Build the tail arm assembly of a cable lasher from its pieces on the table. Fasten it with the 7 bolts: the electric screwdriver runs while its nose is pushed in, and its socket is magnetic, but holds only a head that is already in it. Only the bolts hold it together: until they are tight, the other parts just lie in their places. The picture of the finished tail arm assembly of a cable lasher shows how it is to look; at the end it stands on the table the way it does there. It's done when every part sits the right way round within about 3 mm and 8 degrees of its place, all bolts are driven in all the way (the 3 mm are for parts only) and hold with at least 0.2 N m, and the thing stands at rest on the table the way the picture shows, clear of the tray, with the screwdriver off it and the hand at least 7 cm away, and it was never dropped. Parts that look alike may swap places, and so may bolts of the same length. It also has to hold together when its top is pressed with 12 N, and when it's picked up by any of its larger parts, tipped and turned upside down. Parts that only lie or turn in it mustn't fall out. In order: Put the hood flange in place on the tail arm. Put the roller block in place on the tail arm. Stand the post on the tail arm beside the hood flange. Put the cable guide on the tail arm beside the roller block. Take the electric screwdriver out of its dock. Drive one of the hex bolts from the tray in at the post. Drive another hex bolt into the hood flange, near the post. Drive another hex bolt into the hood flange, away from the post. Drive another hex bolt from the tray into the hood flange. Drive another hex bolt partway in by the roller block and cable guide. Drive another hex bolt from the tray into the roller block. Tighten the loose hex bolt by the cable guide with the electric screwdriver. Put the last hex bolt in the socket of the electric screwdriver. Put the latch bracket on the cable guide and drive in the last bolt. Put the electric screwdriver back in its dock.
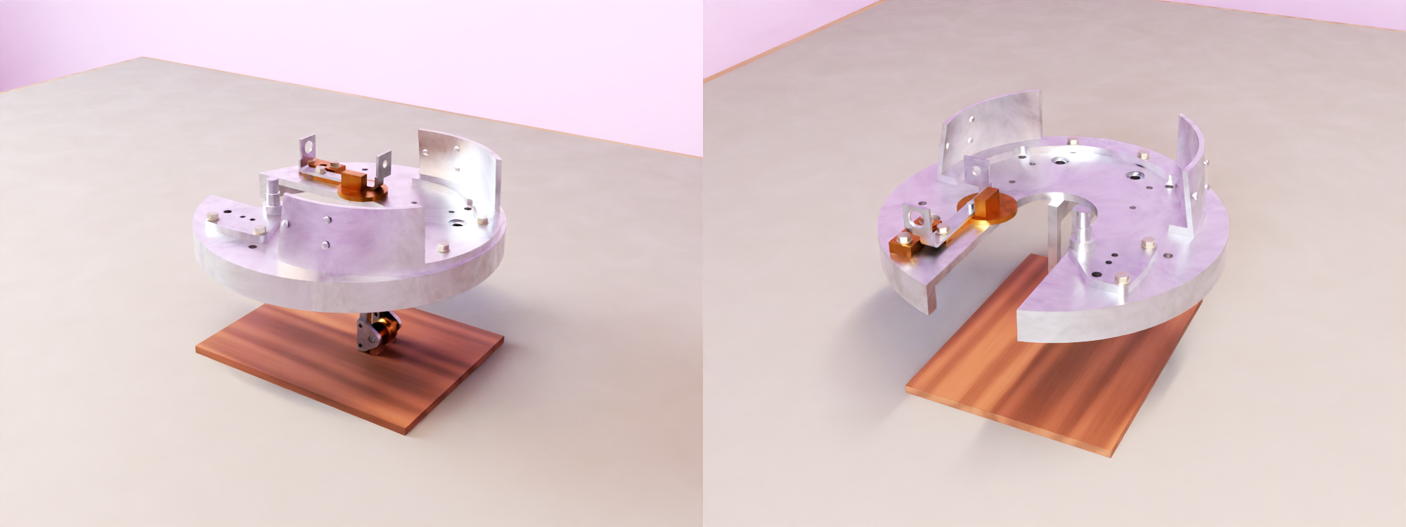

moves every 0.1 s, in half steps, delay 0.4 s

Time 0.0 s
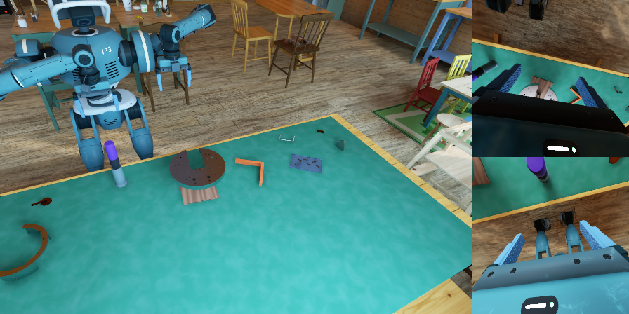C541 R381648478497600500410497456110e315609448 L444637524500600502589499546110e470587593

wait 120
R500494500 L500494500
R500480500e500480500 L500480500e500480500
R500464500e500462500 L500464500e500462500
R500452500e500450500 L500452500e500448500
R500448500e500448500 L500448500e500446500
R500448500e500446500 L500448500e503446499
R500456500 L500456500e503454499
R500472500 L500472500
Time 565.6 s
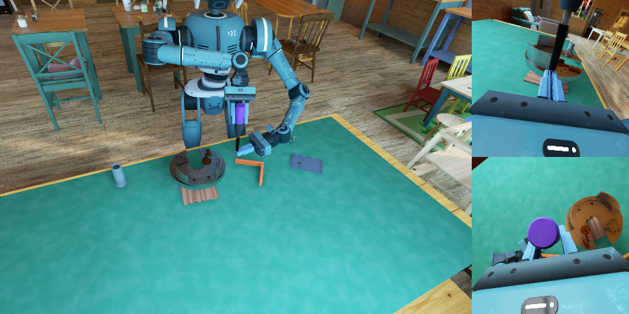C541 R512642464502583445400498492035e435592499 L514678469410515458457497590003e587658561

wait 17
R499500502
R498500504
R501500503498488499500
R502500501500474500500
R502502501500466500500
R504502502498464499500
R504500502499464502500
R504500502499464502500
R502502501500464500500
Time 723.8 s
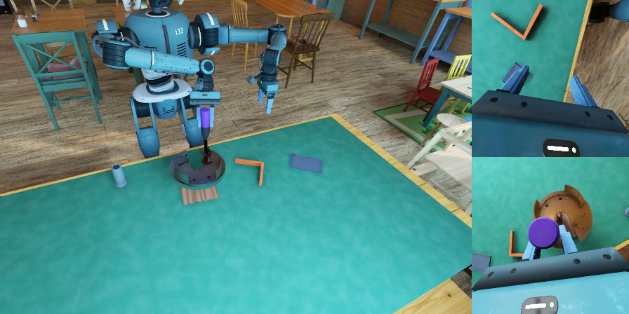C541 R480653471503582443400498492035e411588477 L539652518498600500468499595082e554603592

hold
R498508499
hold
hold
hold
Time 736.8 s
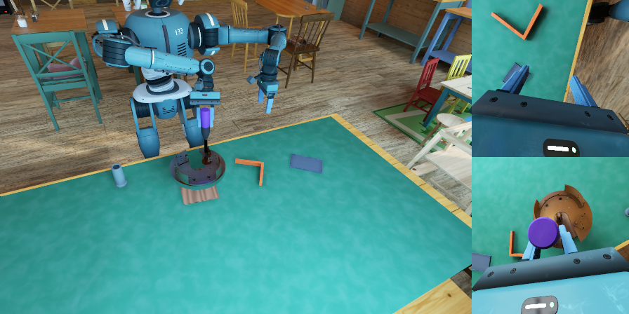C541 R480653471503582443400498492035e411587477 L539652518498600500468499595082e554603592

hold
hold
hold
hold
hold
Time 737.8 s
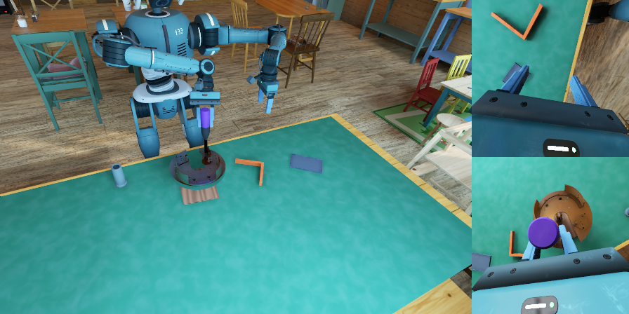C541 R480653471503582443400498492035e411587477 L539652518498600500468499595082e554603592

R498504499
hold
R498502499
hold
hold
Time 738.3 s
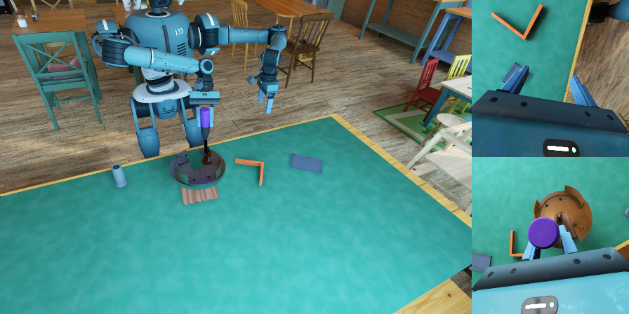C541 R480652470503582443400498492035e410587477 L539652518498600500468499595082e554603592

hold
hold
hold
hold
hold
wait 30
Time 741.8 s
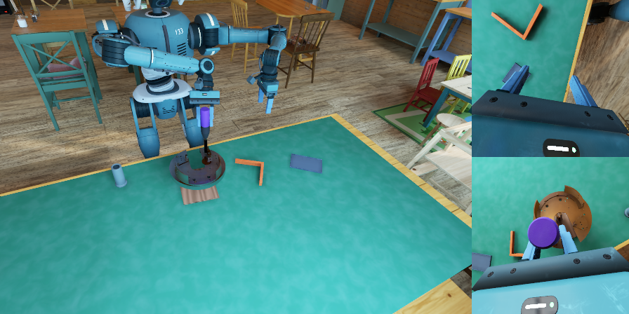C541 R480652470503582443400498492035e410586477 L539652518498600500468499595082e554603592

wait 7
R497500501
R497498501
R497498501
hold
hold
hold
hold
hold
hold
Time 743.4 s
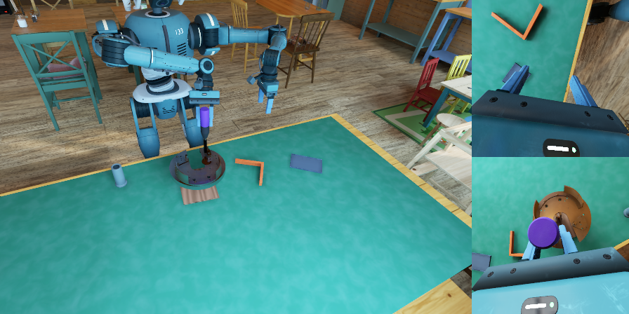C541 R480652470503582443400498492035e410586477 L539653518498600501468499595082e554603592

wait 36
R502498501
hold
R502498501
hold
hold
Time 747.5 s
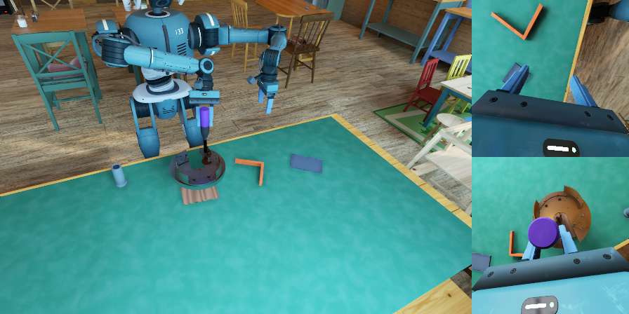C541 R480652470503582443400498492035e410586477 L539653518498600501468499595082e554603592

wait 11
R500500500
hold
R500502500
R499502502
R499504502
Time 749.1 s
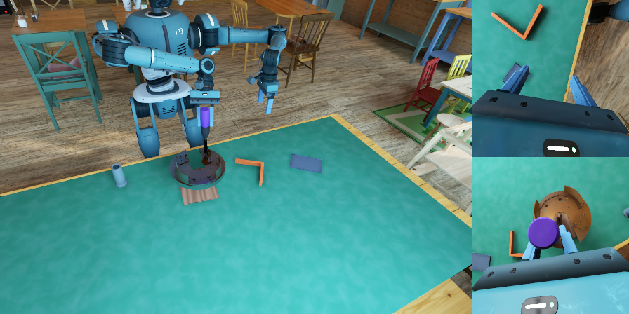C541 R480652470503582443400497492035e411586477 L539653518498600501468499595082e554603592

hold
hold
R500502500
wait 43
R500504500
R500506500
R500508500
hold
hold
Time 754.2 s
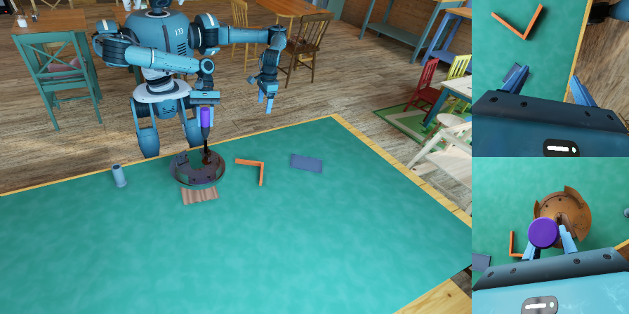C541 R480652470503582443400497492035e411586477 L539652518498600500468499595082e554603592

R500506500
R500508500
hold
hold
hold
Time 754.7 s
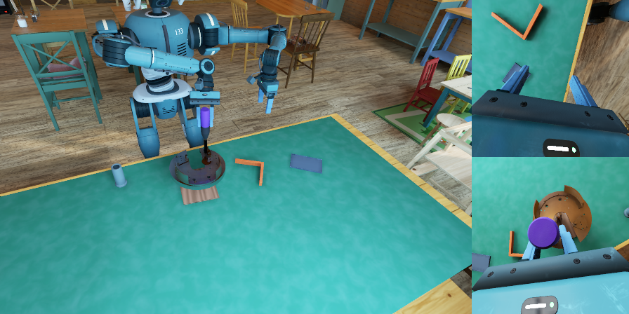C541 R480653471503582443400497492035e411587477 L539652518498600500468499595082e554603592

hold
R500508500
hold
hold
hold
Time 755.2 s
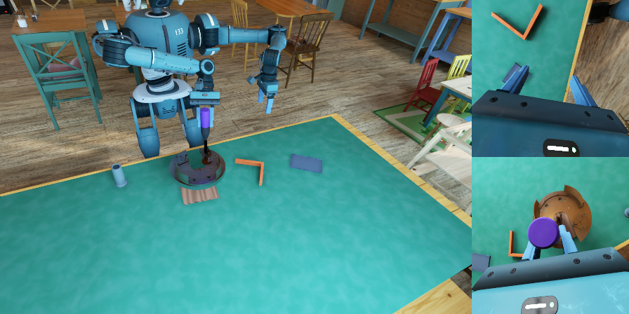C541 R480653471503582443400497492035e411587477 L539652518498600500468499595082e554603592

R500508500
hold
hold
hold
R500508500
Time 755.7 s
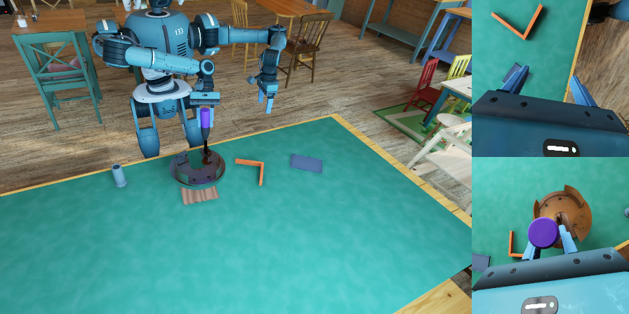C541 R480653471503582443400497492035e411587477 L539652518498600500468499595082e554603592

hold
hold
hold
R500508500
hold
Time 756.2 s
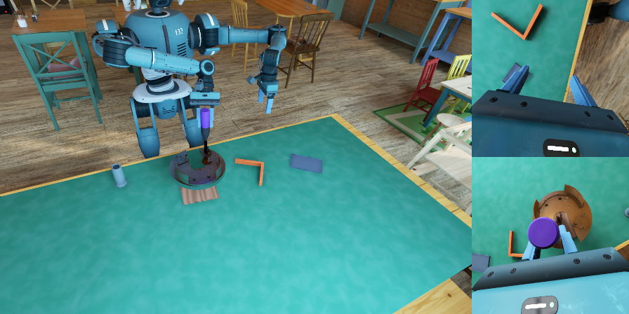C541 R480653471503582443400497492035e411587477 L539652518498600500468499595082e554603592

hold
R500508500
hold
hold
R500508500
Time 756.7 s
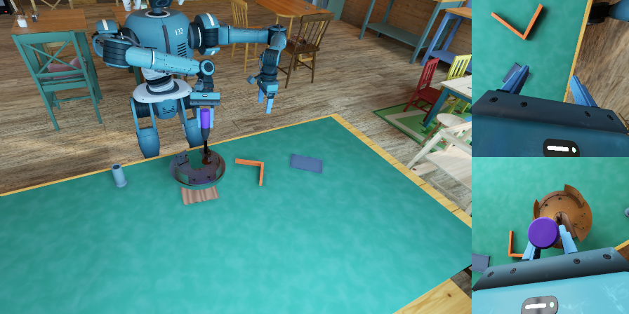C541 R480654471503582443400497492035e411587477 L539652518498600500468499595082e554603592

hold
hold
R500508500
hold
R500508500
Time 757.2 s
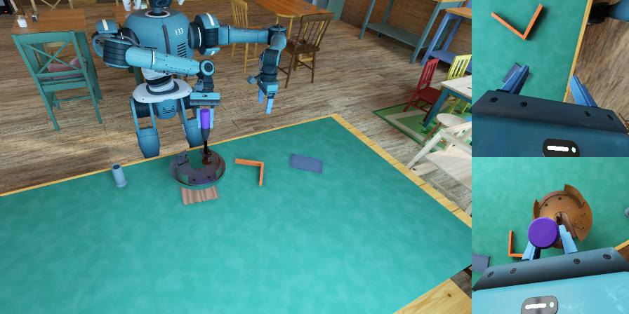C541 R480654471503582443400497492035e411587477 L539652518498600500468499595082e554603592

hold
R500508500
hold
R500508500
hold
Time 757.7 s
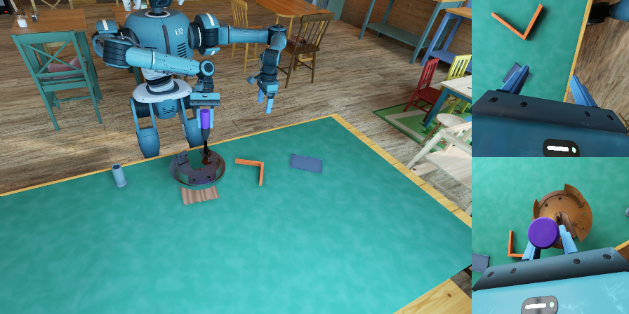C541 R480654471503582443400497492035e411587477 L539652518498600500468499595082e554603592

R500508500
hold
R500508500
hold
hold
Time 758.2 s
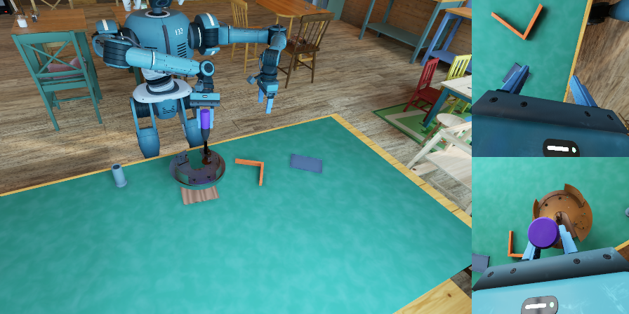C541 R480654471503582443400497492035e411587477 L539652518498600500468499595082e554603592

R499508497
hold
hold
R500508500
hold
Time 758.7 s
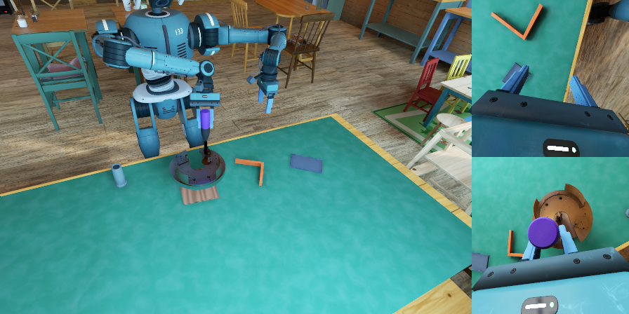C541 R480655471503582442400497491035e411588477 L539652518498600500468499595082e554603592

hold
hold
hold
hold
hold
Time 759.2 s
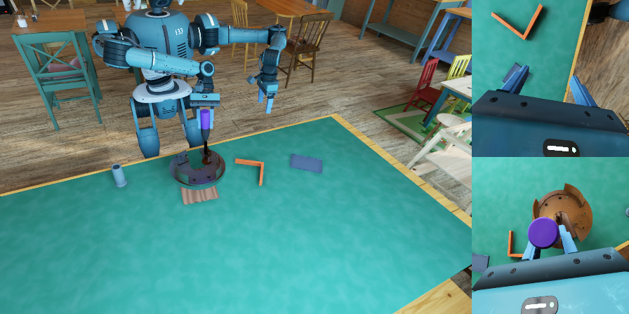C541 R480655471503582443400497492035e411588477 L539652518498600500468499595082e554603592

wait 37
R501504498
R501496498
R500480500
R500460500
R499432502
R493420501500502500500
R480426496503508499500
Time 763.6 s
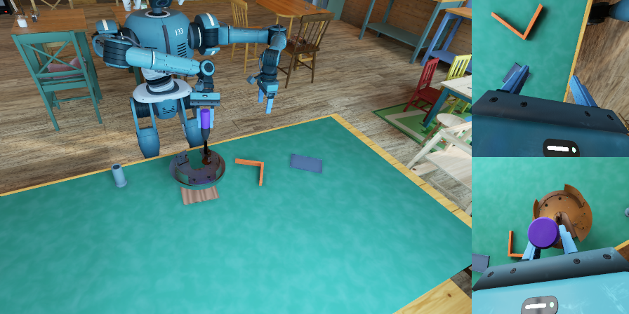C541 R480654471502582443400497492035e411587477 L539653518498600500468499595082e554603592

R458442489503516499500
R432468483505526498500
R411490479505532498500
R399500476505536498500
R396502477504538500500
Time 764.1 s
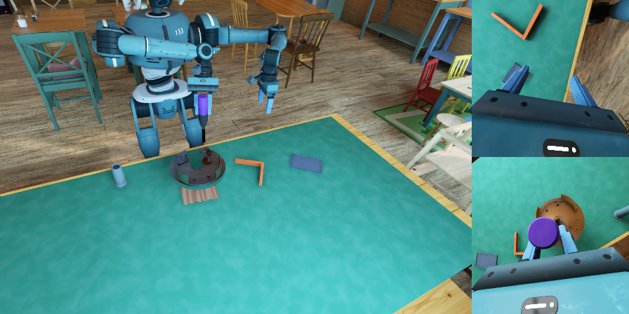C541 R477637470501583444400498495035e407580478 L539652518497600500468499595082e554603592

R396500477504538500500
R396502477504538500500e429496488
R397508476502540501500e430482498
R400514475501538503500e434482505
R400516479501538503500
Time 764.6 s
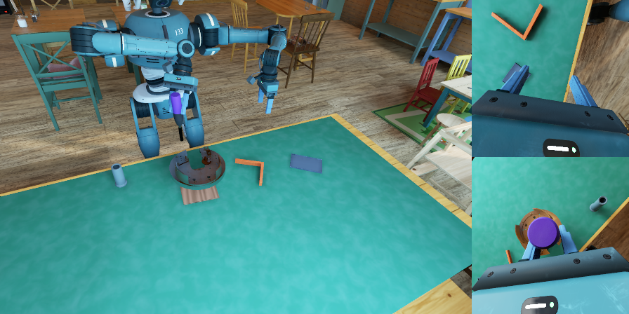C541 R453635465486586450403499525035e391577473 L539652518497600500468499595082e554603592

R398518483501538503500
R398524483498538504500
R400528482497538505500e437516502
R405528482495538504500
R409526482495536504500
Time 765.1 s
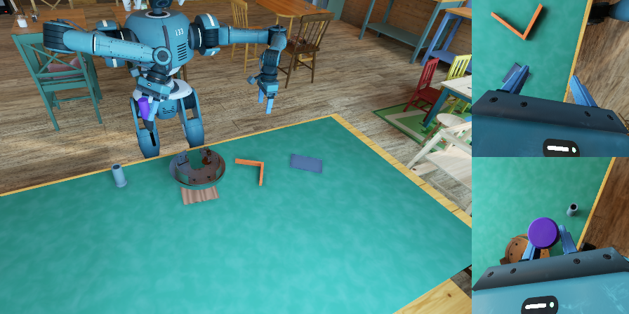C541 R426639459469586460418497557035e372576471 L539653518497600501468499595082e554603592

R417530482494532506500
R432532483495526504500
R457526488498516504500
R478516495499508502500
R494506499
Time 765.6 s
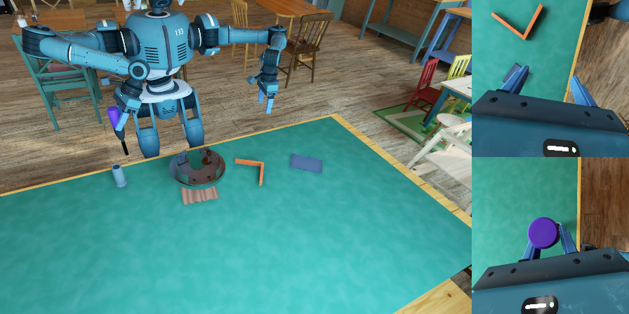C541 R400646454454584470442497581035e355581472 L539652518497600500468499595082e554603592

hold
hold
R500498500
hold
hold
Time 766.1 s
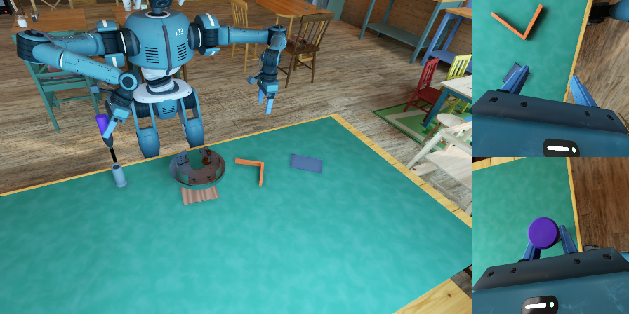C541 R392652452450582474451498587035e349585472 L539653518498600501468499595082e554603592

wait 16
R500500500
R500502500
R498510499
R496522498e505502496
R499534497
R502542496
R503550499
R500552500
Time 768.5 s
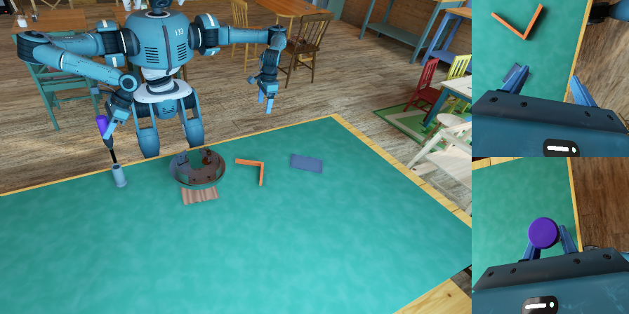C541 R391653452450582474451497587035e349585472 L539652518498600501468499595082e554603592

R500552500
R502550501
R504544502
R501534503
R499526502
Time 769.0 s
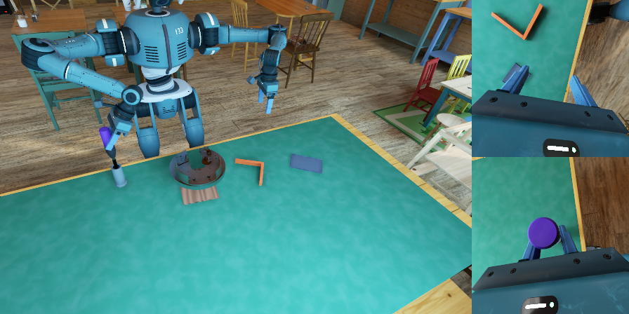C541 R391666451450582474451497587035e351590470 L539653518498600501468499595082e554602592

R499522502
R500516500
R500510500
R502506501
hold
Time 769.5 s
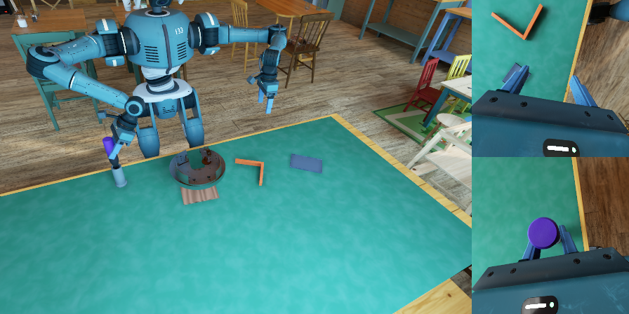C541 R391676451450582474451497587035e354595468 L539652518498600501468499595082e554602592

hold
R500496500
hold
hold
hold
hold
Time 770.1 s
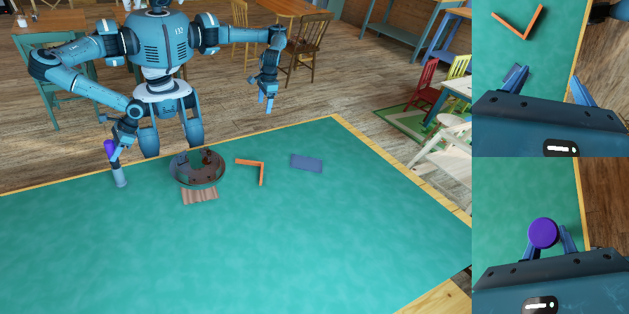C541 R391679451450582474451497587035e355597468 L539653518498600501468499595082e554602592

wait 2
R500500500
R500502500
R500502500
R502502501
R502502501
R500502500
R500502500
R500502500
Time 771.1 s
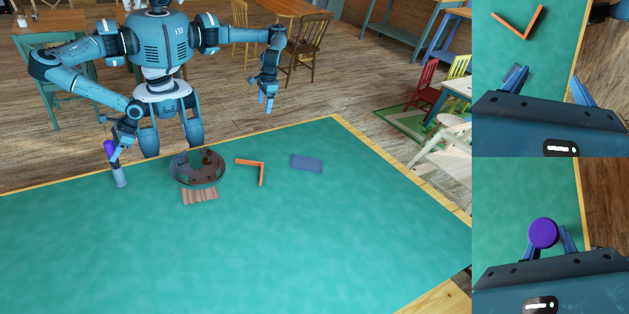C541 R391679451450582474451497587035e355597468 L539653518498600501468499595082e554602592

R502502501
R501502498
R501502498
hold
hold
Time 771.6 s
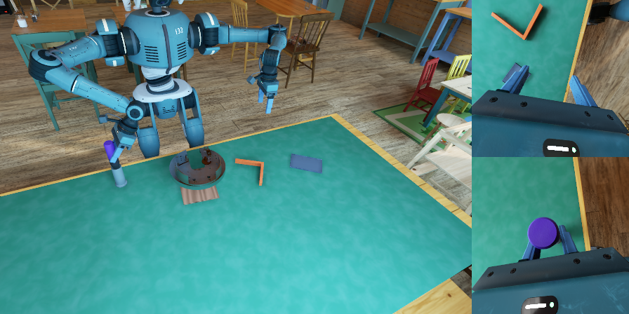C541 R391680451450582474451497587035e355598468 L539652518498600500468499595082e554602592

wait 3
R501504498498500499514e483536502
hold
R497504501500500500500
hold
hold
R502496501
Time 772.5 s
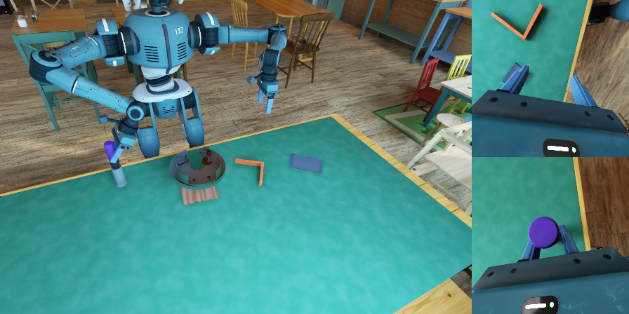C541 R392680451450582474450498587041e354600468 L539652518497600500468499595082e554602592

R504490505
R513478509
R522468514500500500511
R527452517
R527440517
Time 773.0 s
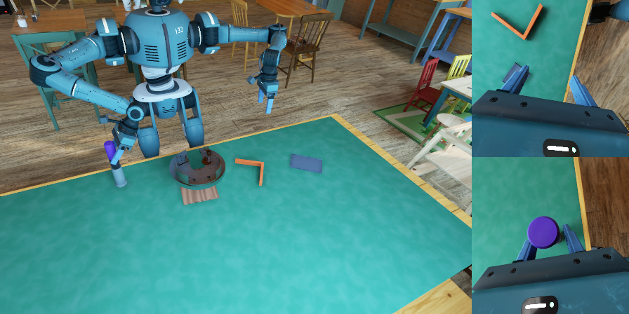C541 R392681451450582474450498587049e353602468 L539653518498600501468499595082e554602592

R529434514
R528436511e523450504
R521448507 Le500504500
R514464508
R507480504
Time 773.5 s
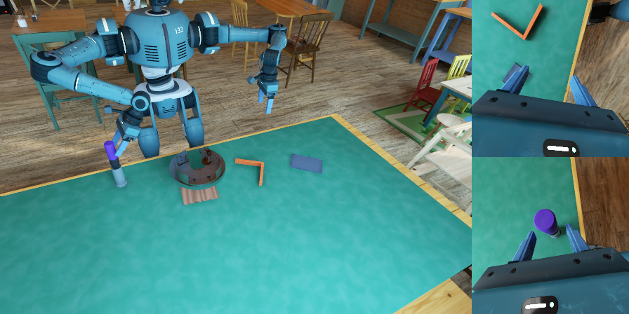C541 R397670455450582473450498587060e356598467 L539653518498600501468499595082e554602592

hold
hold
R500500500
hold
hold
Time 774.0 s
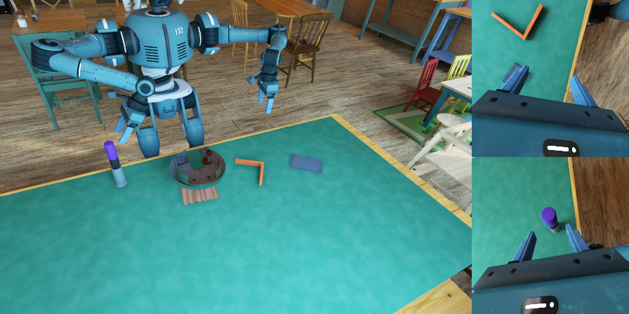C541 R402659457450582473450498587060e360589468 L539652518498600500468499595082e554602592

hold
hold
hold
hold
hold
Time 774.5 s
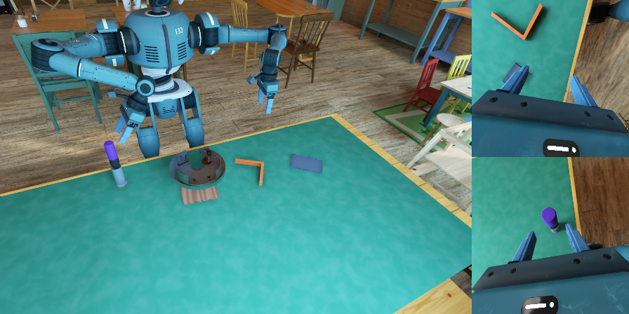C541 R402658457450582474450498587060e360589468 L539653518498600501468499595082e554602592

hold
hold
hold
hold
hold
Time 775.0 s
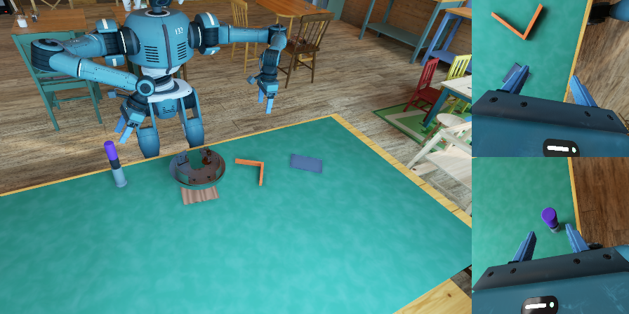C541 R402658457450582474450498587060e360589468 L539652518498600501468499595082e554602592

done
